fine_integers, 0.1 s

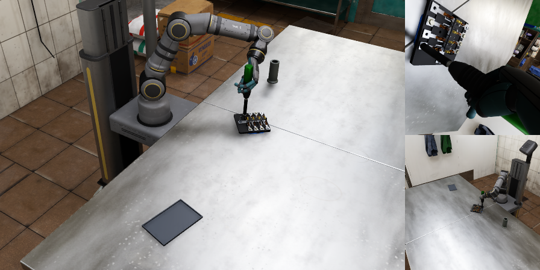R 402 61 137, -54 -68 -50, 84 -46 -28, 0, tips 14 51 98, 19 56 103, 4 32 98. Base. Camera 994 -1151 949, -41 68 -61, 85 53 1
40162,6073,13725,20435,14507,-13802,0,1443,5066,9777,1904,5563,10337,404,3184,9848,0,0,0

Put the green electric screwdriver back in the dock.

40177,6189,14324,20369,14527,-13895,46,1750,7145,8296,1825,4747,10132,310,2613,9468,1,-25,0
